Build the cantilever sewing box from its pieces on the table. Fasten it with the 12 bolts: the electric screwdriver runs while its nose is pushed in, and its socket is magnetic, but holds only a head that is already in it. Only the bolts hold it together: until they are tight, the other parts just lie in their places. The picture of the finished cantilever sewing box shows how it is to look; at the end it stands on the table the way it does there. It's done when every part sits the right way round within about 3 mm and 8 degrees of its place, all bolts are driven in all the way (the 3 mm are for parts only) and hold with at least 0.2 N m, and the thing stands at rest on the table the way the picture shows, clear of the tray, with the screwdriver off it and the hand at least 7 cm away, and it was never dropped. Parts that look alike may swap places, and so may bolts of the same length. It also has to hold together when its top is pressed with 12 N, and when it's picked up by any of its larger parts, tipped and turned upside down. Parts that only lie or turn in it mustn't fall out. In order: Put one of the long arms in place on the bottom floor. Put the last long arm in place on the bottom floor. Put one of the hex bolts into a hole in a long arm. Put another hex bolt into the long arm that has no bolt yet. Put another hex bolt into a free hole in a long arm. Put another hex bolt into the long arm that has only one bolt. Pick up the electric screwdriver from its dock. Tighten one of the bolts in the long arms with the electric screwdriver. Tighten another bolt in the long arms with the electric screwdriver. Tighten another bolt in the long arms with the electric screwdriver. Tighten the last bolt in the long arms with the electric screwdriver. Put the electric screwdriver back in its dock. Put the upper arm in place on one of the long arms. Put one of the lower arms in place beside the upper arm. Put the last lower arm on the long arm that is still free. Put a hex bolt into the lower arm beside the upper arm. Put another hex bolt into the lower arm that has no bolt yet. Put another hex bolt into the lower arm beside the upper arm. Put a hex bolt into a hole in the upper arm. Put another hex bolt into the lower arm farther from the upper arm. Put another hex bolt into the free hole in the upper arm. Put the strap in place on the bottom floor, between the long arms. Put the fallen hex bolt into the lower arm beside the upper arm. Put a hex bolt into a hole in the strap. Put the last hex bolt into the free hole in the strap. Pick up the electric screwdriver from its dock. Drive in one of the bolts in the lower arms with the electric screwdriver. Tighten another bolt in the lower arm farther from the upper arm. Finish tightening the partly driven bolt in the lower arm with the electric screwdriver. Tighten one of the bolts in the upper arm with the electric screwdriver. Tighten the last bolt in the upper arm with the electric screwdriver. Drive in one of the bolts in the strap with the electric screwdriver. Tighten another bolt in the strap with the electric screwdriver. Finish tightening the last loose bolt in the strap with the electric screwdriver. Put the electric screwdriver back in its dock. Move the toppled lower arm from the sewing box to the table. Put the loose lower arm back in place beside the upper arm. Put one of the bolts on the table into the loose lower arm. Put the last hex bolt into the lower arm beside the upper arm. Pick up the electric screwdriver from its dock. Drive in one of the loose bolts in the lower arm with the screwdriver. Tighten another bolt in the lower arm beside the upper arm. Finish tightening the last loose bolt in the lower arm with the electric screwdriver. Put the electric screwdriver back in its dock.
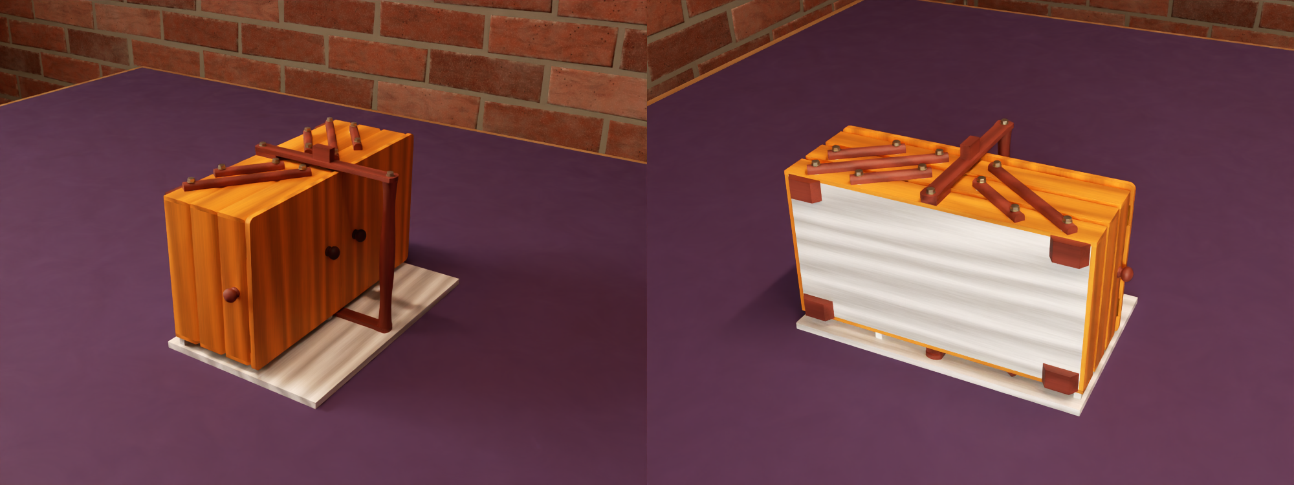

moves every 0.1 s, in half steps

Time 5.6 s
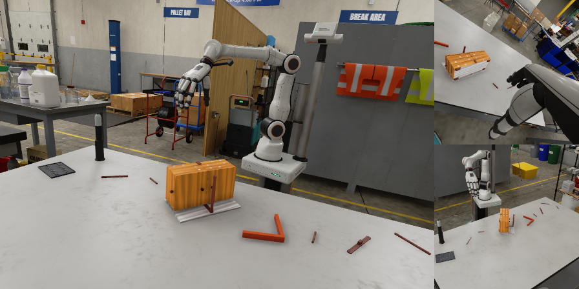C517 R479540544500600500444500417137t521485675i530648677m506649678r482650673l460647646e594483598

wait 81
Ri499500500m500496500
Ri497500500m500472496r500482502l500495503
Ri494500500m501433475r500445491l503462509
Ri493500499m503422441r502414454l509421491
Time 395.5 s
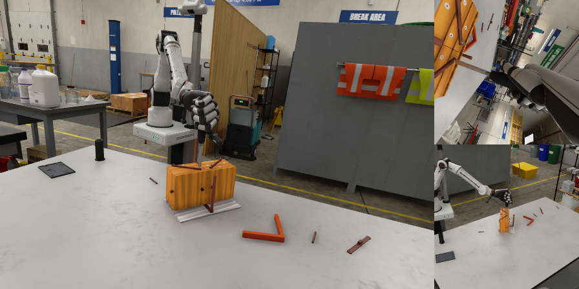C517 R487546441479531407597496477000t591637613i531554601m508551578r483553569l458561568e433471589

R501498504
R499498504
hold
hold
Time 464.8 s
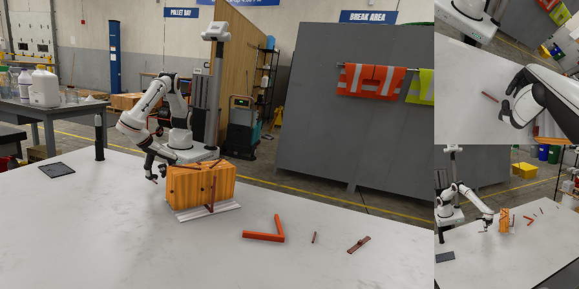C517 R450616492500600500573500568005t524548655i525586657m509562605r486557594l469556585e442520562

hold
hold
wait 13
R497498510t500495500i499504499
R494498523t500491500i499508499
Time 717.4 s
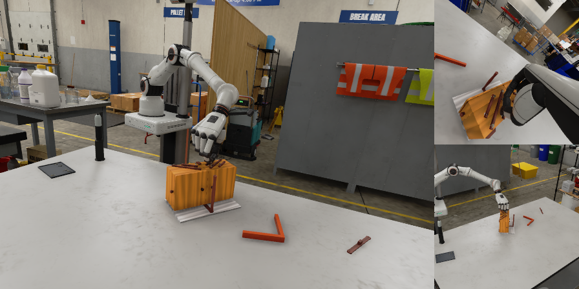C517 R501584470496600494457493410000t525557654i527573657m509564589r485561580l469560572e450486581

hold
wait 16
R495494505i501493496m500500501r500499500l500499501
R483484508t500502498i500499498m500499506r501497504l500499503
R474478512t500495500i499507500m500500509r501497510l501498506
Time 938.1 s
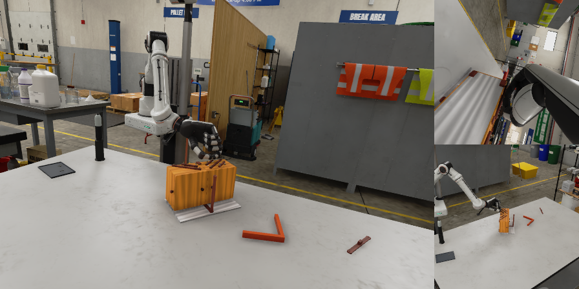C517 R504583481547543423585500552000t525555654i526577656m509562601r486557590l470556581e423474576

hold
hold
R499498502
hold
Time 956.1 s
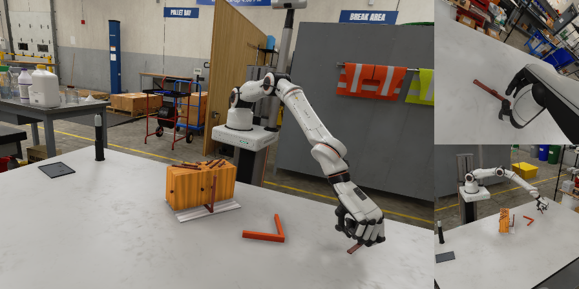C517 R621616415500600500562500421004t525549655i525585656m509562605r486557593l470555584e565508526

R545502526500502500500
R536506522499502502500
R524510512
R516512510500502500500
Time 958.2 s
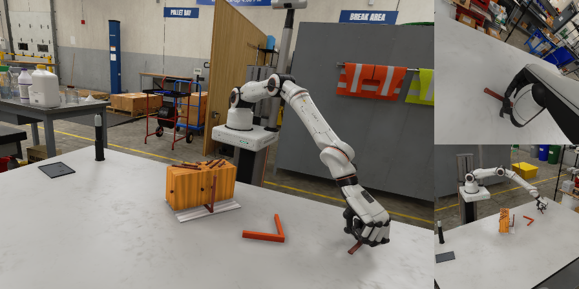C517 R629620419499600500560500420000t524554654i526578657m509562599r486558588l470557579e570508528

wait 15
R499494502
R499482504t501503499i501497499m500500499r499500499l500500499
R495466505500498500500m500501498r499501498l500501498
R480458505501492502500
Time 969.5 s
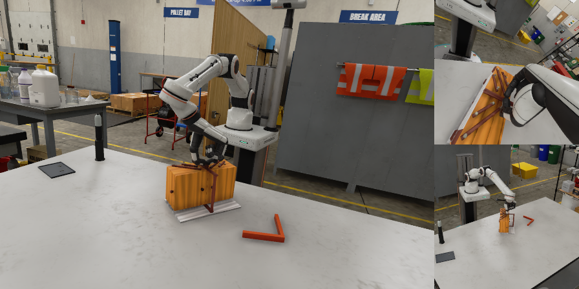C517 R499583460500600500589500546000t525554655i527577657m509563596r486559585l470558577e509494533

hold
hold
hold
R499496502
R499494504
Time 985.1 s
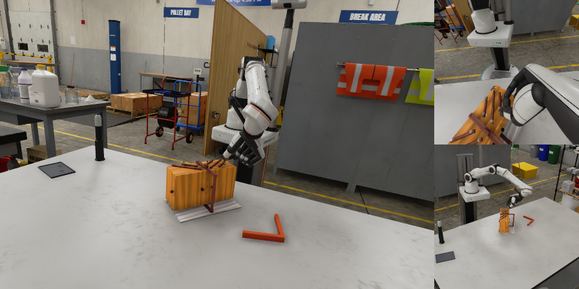C517 R518580472446580525564520575000t524556655i527574657m509562600r486558589l470556580e536494527

R484504521
R484508521
R487512517
R491512510
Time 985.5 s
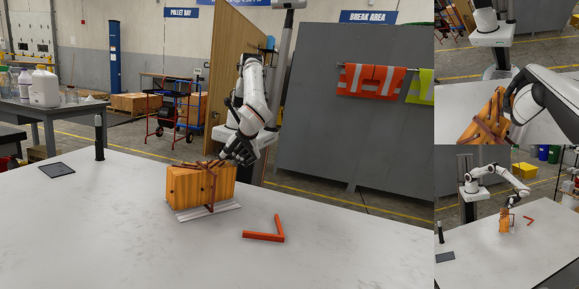C517 R514582476446580525564520575000t524556655i527574657m509562600r486558589l470556580e535491529

R496512507
R498510506
R499506504
R499502502
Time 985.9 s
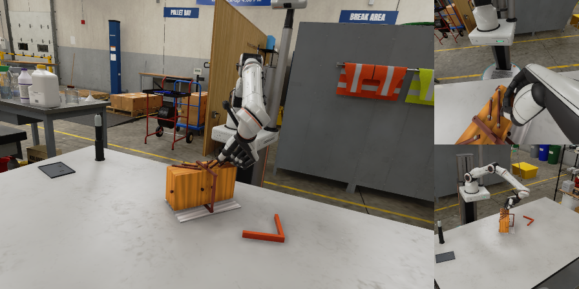C517 R514585477446580525564520574000t524556655i527574657m509562600r486558589l470556580e534492529

R499500502
R499500502
hold
R499500502
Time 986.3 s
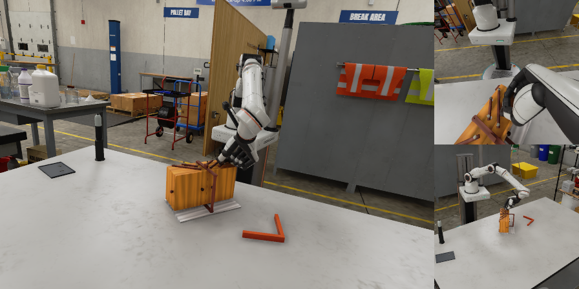C517 R514585477446580525564520574000t524556655i527574657m509562600r486558589l470556580e534492529

hold
hold
hold
hold
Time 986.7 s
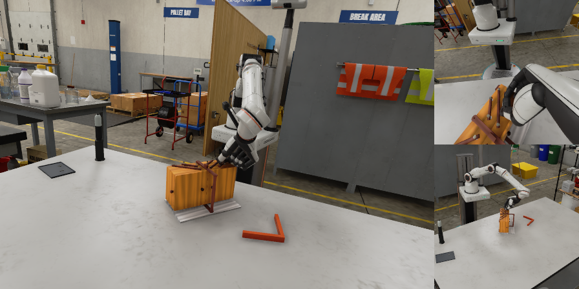C517 R514585477446580525564520574000t524556654i527574657m509562600r486558589l470556580e534492529

R499498504t500502499i500498499m499500499r500500499l500500499
Rm499500498
Ri500497499m500500498r500501498l500500498
R501498502m500500498
R502498501l500501499
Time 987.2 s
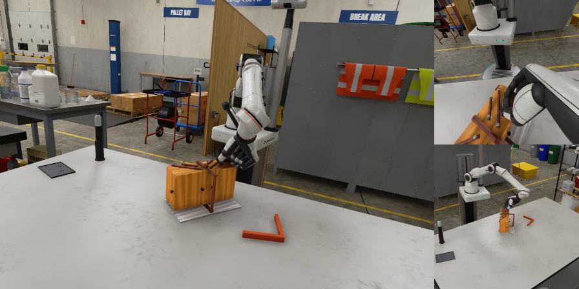C517 R514585477446580525564520574000t524556654i527574657m509562598r486558587l470556579e534492529

R502498501r500500499
R502498501
R502498501
R502498501
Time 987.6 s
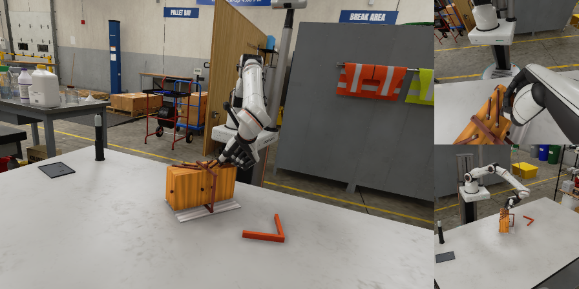C517 R515585476446580525564520574000t524556654i527574657m509563597r486559586l470557578e535492528

R504498501
R504498501
R502500501
R502500499
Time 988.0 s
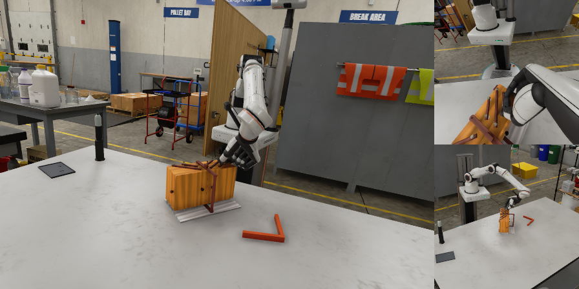C517 R515585476446580525564520574000t524556654i527574657m509563597r486559586l470557578e535493528

R504500499
R504498499
R504498501
R504498501
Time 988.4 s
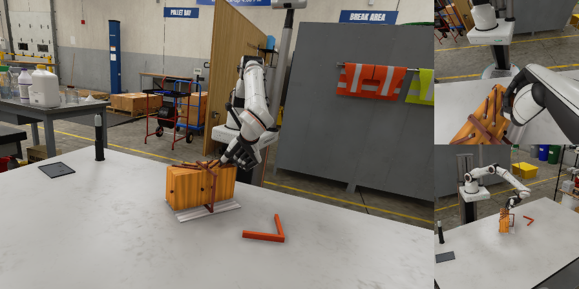C517 R516586475446580525564520574000t524556654i527574657m509563597r486559586l470557578e536494528

R504498499
R504498499
R504498499
R504498499
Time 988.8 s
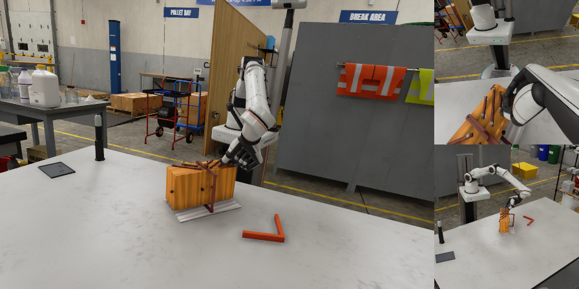C517 R518585474446580525564520574000t524556654i527574657m509563597r486559586l470557578e536495527

R502498499
R502498499
R504498499
R506498500
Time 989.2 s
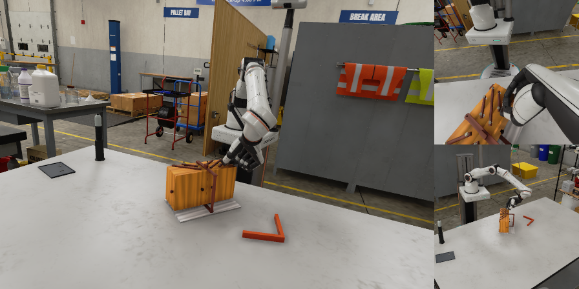C517 R518585473446580525564520574000t524556654i527574657m509563597r486559586l470557578e536496527

hold
R504498501
R504498499
R504498499
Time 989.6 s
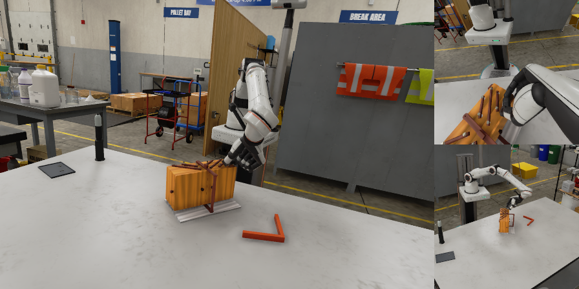C517 R520585473446580525564520574000t524556654i527574657m509563597r486559586l470557578e537496526

hold
R497494503
R497492503
R497490503497502495500
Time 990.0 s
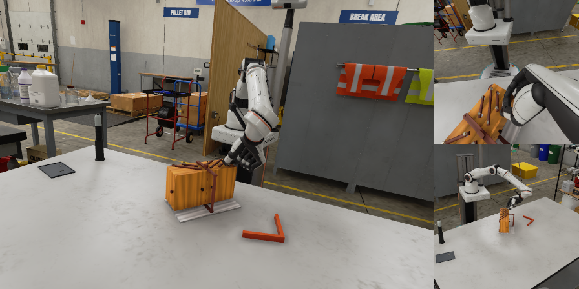C517 R520585473446580525564520574000t524556654i527574657m509563597r486559586l470557578e537496526

R497488503494504482500t500501500i500501499m500499502r500499502l500499502
R498486501491506471500t500498500i499505499m500500503r500500503l500498504
R496486499490508466500t500497500i499507500m500500503r500501505l500498504
R501488496489510464500t500497500m500500503r500501504l500499504
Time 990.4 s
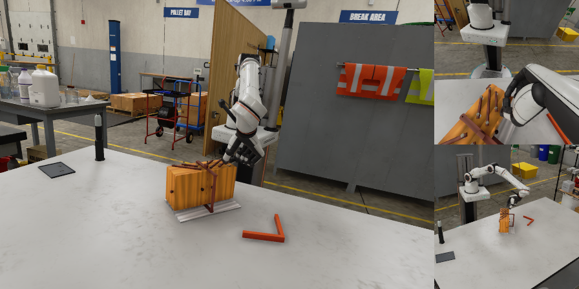C517 R520583472462590521570512571000t524555654i526578656m509562600r486559589l470555582e532491529

R503492495489510464500m500500503r500500503
R508494492491508471500m500500503r500499502l500500502
R516498486496504484500m499500503r500498502
R520500485
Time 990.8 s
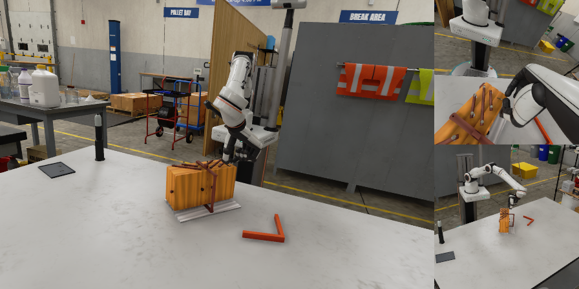C517 R523582469483597517575502566000t524553654i526581657m509562604r486558593l470555584e527491530

R514502493500500500500m500500502
Rm500500501
hold
hold
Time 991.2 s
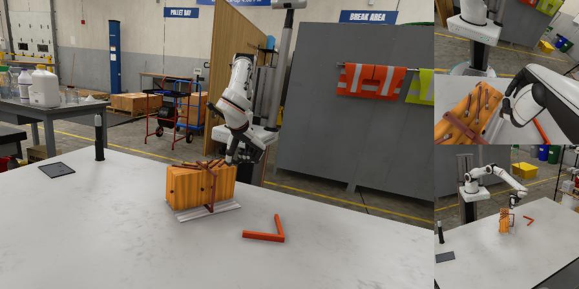C517 R525582468483597517575502566000t524553654i526581657m509562605r486557594l470555585e528492529

hold
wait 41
R496500509497496503500
R486504521492486508500
R483508527489482510500
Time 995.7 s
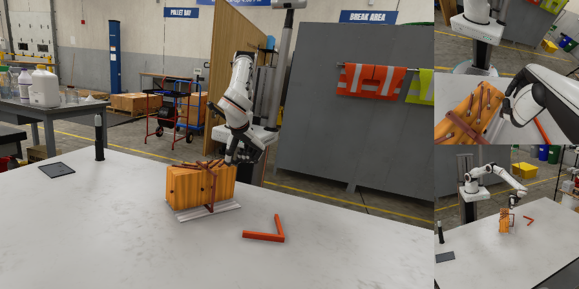C517 R524583470479597514571506570000t524553654i526581657m509562605r486557594l470555585e529488531

R484514523489484510500
R488514515492488506500
R496510509
R499504504
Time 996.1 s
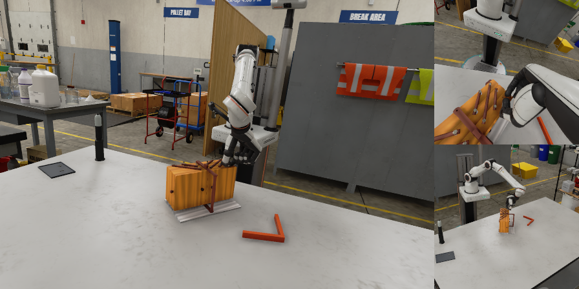C517 R521586472474596506565513575000t524553654i526581657m509562605r486557594l470555585e530483535

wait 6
R499500502
hold
hold
hold
hold
hold
Ri500499500
Rt500505500i500495500
hold
Ri500495500
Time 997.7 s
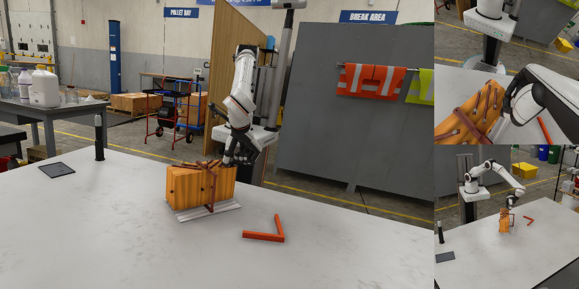C517 R521587472474596506565513575000t524556655i526578657m509562605r486557594l470555585e530483534

R499498502t500499500i500499500
R499496502t500500499i500499499m500500499r500500498l500501499
R499492502t500501499i500498499m500500497r500501497l500501498
R499486504l501501497
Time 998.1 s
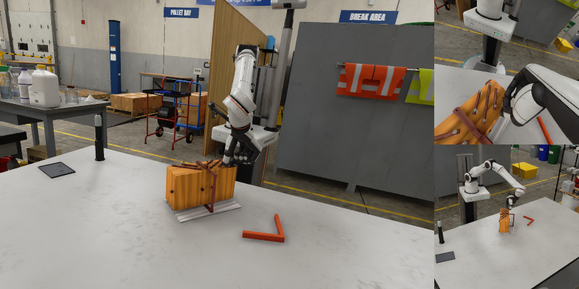C517 R521586472474596506565513575000t524556655i526577657m509562604r486557592l470556584e530483535

R499486504m500500497r500500498
R499486502
R499486502r500500499l500500499
hold
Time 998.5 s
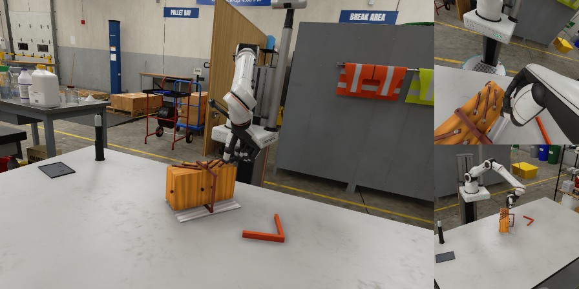C517 R521583472474596506565513575000t524556655i526577657m509562601r486557590l470556581e530482535

hold
R499498502
hold
hold
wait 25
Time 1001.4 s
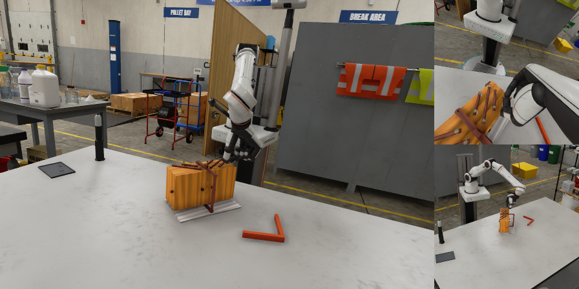C517 R521583472474596506565513575000t524556655i526577657m509562601r486558590l470556581e530482535

R501486504
R501472504
R499464502
R499466502
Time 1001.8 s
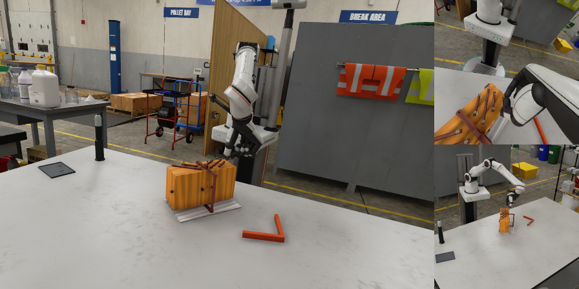C517 R521578472474596506565513575000t524556655i526577657m509562601r486558590l470556581e530480537

R499476502
hold
hold
hold
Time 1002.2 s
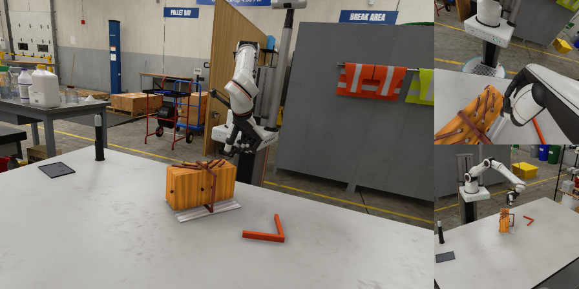C517 R521575472474596506565513575000t524556655i526577657m509562601r486558590l470556581e530479537

hold
hold
B501498500
B503492500
R497498503 B506482500
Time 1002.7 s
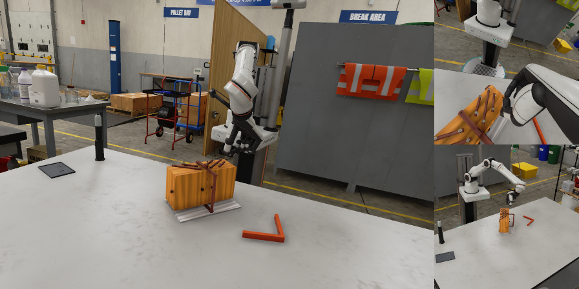C517 R521575472474596506565513575000t524556655i526577657m509562601r486558590l470556581e529479537

B510472500
B513463499
B516455499
B518448499
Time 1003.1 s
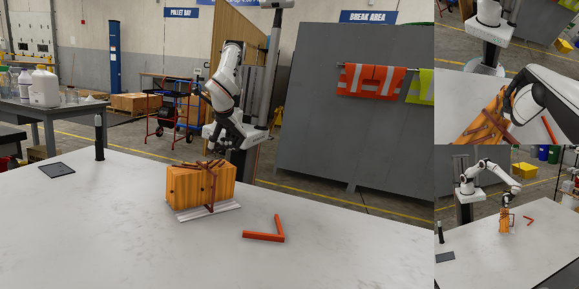C517 R503575477474596507565513575000t524556655i526577657m509562601r486558590l470556581e513479541

B520443499
B521440499
B522438499
B522438499
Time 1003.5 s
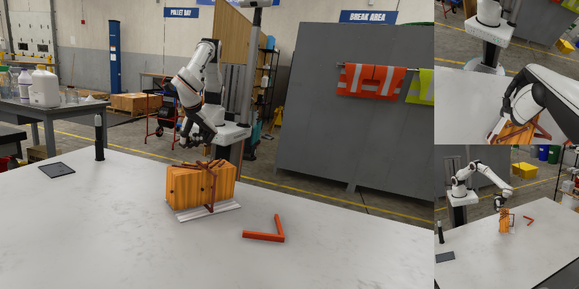C517 R476575483474596507565513575000t524556655i526577657m509562601r486558590l470556581e486479548

B521439499
B520442499
B518447499
B517453499
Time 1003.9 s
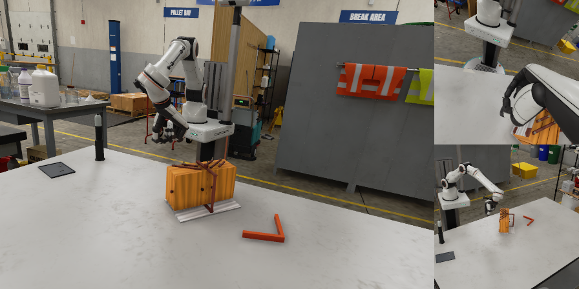C517 R449575490474596507565513575000t524556655i526577657m509562601r486558590l470556581e459479555

B514461500
B511470500
B507479499
B504489499
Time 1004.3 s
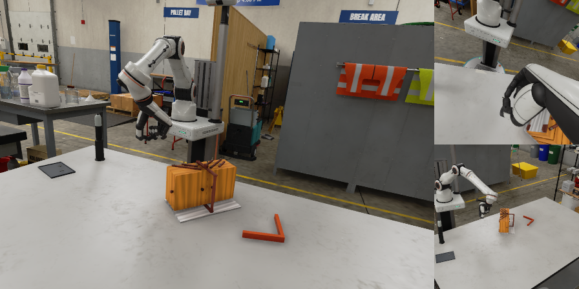C517 R435575493474596507565512575000t524556655i526577657m509562601r486558590l470556581e445479559

hold
hold
hold
hold
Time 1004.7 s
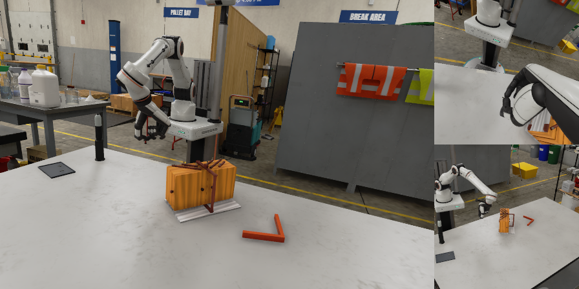C517 R434575494474596507565513575000t524556655i526577657m509562601r486558590l470556581e444479559

hold
hold
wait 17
R497498503500502500500
R484494504498512499500
